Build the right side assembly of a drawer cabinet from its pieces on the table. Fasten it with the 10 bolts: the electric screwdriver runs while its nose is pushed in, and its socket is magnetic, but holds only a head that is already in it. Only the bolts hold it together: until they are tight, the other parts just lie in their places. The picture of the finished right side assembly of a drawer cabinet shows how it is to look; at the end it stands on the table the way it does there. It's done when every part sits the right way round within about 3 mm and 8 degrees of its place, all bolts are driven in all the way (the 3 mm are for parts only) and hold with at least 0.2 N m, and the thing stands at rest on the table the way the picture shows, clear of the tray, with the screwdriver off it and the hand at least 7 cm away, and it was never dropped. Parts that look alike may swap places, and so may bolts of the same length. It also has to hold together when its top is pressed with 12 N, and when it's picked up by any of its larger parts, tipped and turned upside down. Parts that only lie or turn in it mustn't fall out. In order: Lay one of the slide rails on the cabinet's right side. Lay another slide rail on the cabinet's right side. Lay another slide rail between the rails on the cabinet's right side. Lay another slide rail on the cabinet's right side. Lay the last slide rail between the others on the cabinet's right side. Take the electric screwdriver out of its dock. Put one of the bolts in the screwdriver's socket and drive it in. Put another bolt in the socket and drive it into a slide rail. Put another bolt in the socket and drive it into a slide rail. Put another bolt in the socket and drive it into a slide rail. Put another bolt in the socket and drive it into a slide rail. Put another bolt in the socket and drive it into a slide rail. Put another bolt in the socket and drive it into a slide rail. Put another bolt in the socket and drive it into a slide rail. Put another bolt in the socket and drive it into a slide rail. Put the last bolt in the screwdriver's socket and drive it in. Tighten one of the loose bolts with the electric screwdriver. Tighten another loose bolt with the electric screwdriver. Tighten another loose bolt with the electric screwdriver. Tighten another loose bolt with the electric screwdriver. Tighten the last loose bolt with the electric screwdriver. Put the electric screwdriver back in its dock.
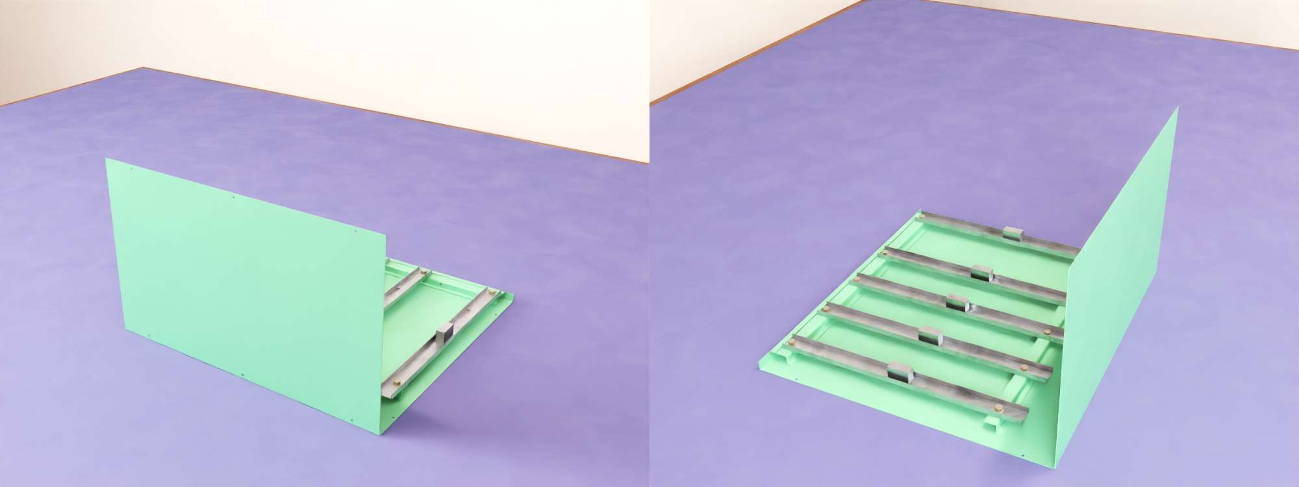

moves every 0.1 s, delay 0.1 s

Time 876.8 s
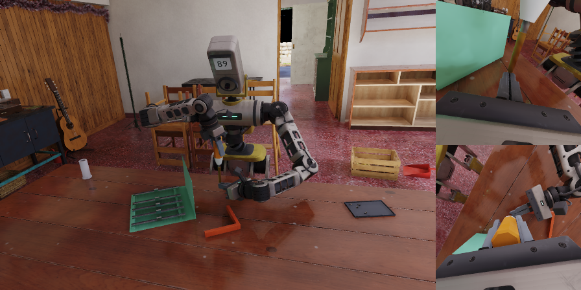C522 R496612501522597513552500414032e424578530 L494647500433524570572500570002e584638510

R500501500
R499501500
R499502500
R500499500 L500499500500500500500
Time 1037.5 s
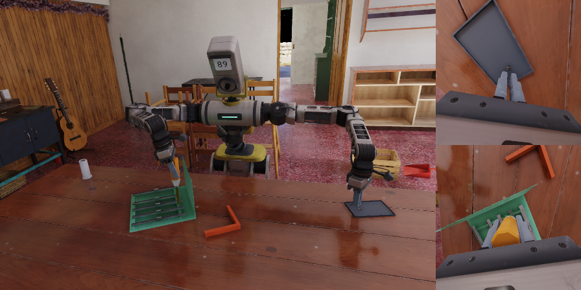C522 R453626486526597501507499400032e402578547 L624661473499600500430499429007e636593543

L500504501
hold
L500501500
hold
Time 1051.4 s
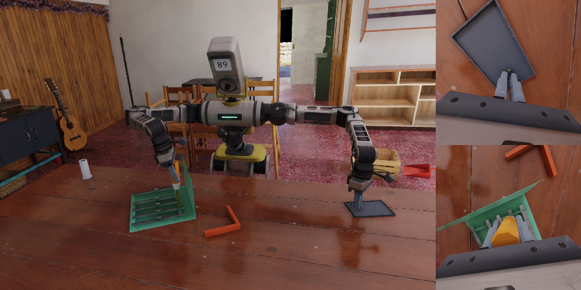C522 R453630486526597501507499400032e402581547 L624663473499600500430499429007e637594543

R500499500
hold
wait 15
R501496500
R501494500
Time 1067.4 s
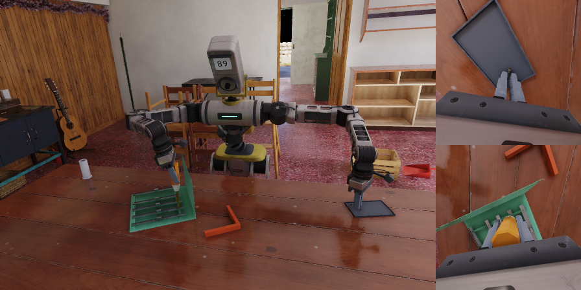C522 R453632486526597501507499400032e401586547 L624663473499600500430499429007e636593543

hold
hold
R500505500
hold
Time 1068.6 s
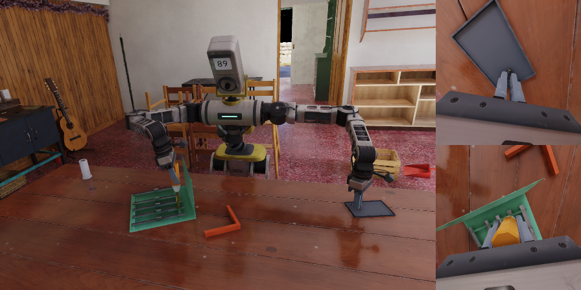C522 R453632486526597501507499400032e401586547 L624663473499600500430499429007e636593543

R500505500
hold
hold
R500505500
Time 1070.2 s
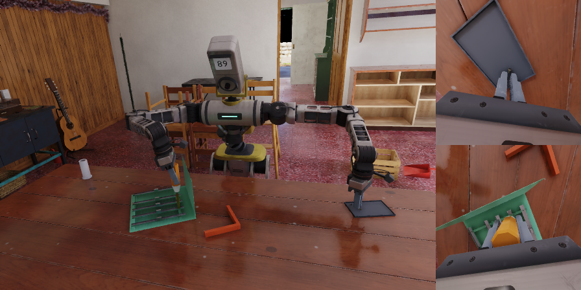C522 R453632486526597501507499400032e401586547 L624663473499600500430499429007e636593543

hold
hold
hold
hold
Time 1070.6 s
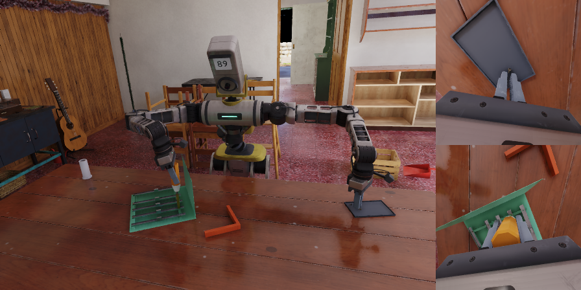C522 R453632486526597501507499400032e401586547 L624663473499600500430499429007e636593543

hold
hold
hold
hold
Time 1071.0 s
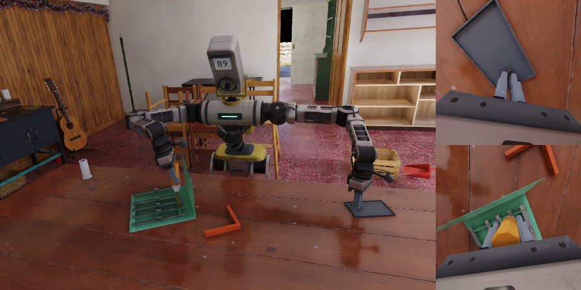C522 R453632486526597501507499400032e401586547 L624663473499600500430499429007e636593543

hold
hold
hold
hold
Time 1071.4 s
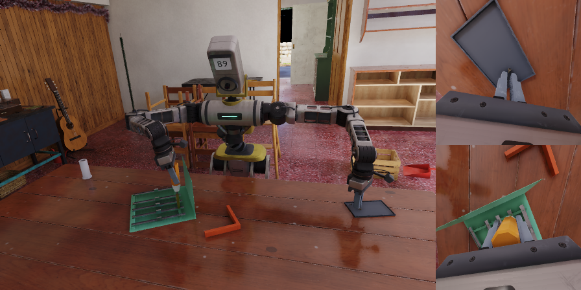C522 R453632486526597501507499400032e401586547 L624663473499600500430499429007e636593543

hold
hold
hold
hold
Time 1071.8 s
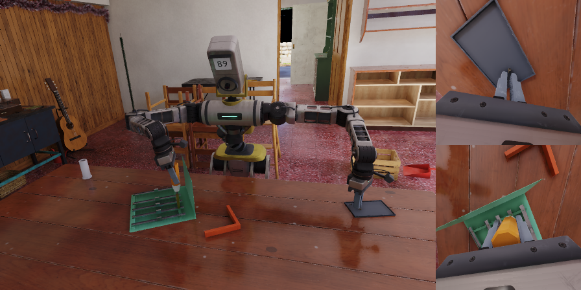C522 R453632486526597501507499400032e401586547 L624663473499600500430499429007e636593543

hold
hold
hold
hold
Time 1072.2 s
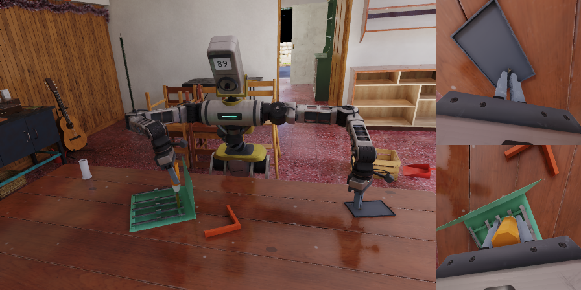C522 R453632486526597501507499400032e401586547 L624663473499600500430499429007e636593543

hold
L500503500
L500505500
L501505500
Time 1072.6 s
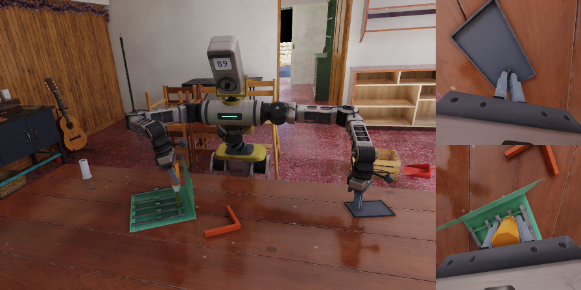C522 R453632486526597501507499400032e401586547 L624664473499600500430499429007e636593543

L501504500
L500504500
L500504500
L500504500
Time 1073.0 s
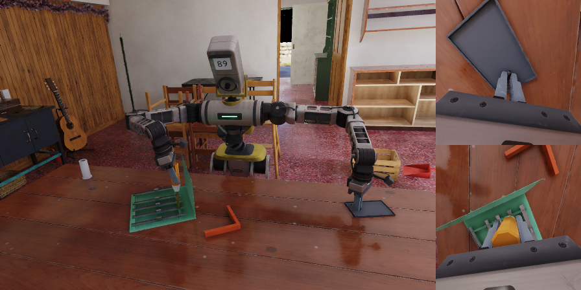C522 R453632486526597501507499400032e401586547 L625665473499600500430499429007e636594542

L501505500
L500500500
hold
hold
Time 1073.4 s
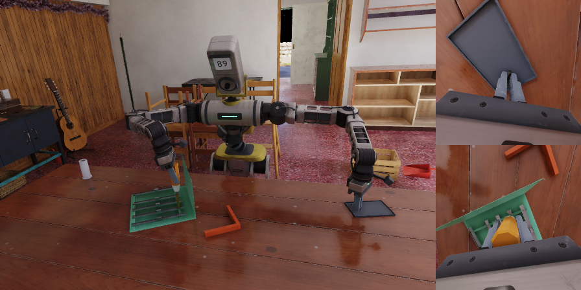C522 R453632486526597501507499400032e401586547 L624665473499600500430500429007e636594542

hold
hold
hold
hold
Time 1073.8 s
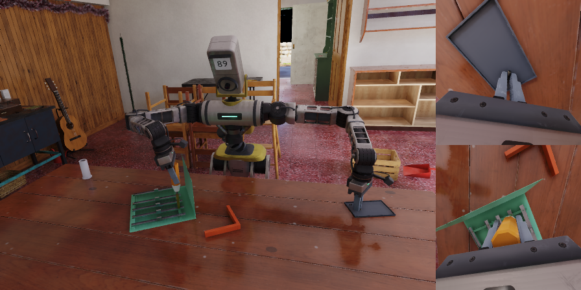C522 R453632486526597501507499400032e401586547 L624665473499600500430499429007e636594542

hold
hold
hold
hold
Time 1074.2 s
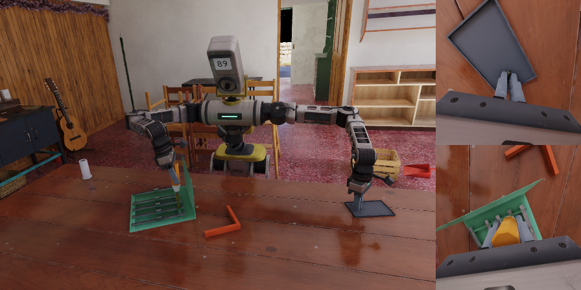C522 R453632486526597501507499400032e401586547 L624665473499600500430499429007e636594542

hold
hold
hold
hold
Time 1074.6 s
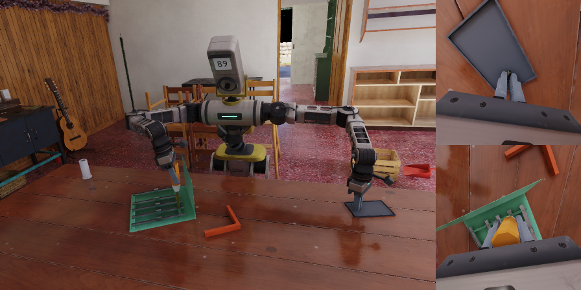C522 R453632486526597501507499400032e401586547 L624665473499600500430499429007e636594542

R499499500500500499500 L500501500500500500493
R496500499501500496500
R492501497502500492500
R487501496503500488500
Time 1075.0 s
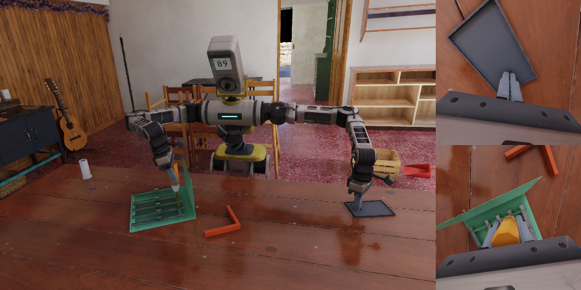C522 R452632486529596502507500400032e401587547 L625665473499600500430499429001e636594542

R484502495504500485500
R483503495505500483500
R483504495505500484500
R484505496504500484500
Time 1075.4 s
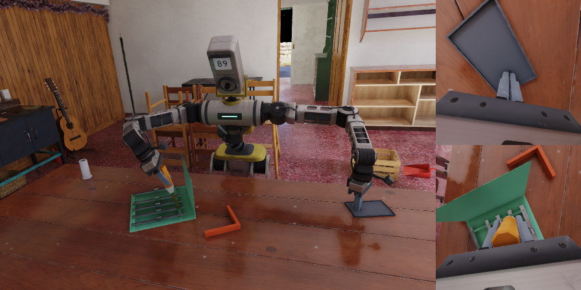C522 R444632484550586508508505400032e399591549 L625665473499600500430499429002e636594542

R485505497504500486500
R489503497503500490500
R493500498502500494500
R495496499
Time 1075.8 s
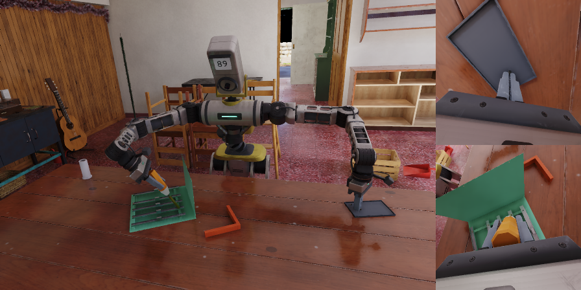C522 R439634482566575512509508401032e400596548 L625665473499600500430500429002e636594542

R495493500
R492492503499500504500
R491494504499500505500
hold
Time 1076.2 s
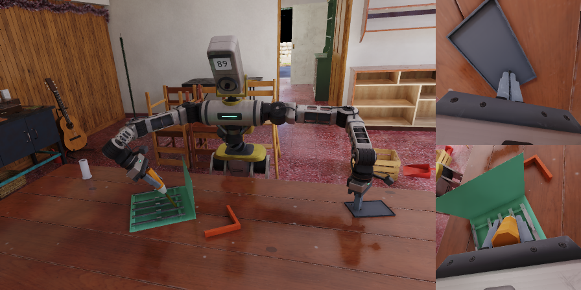C522 R435631483563577511509508401032e399595549 L625665473499600500430499429002e636594542

R498499501
hold
R500499500
hold
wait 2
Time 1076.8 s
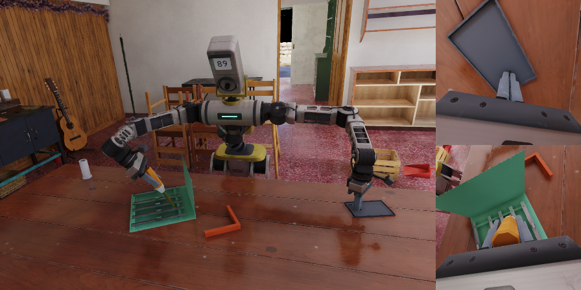C522 R435631483563577512509508401032e399595549 L625665473499600500430500429002e636594542

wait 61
L500500500
L500496500
L499491500
L492486501500504500500
